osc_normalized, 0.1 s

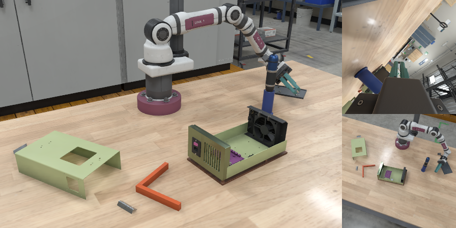R 270 436 79, 94 -24 -22, 32 53 79, 6. Camera 1120 -579 583, -78 44 -44, 49 87 0

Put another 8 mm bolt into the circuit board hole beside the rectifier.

[0.050, -0.039, 0.012, 0.086, -0.023, -0.075, 1.00]
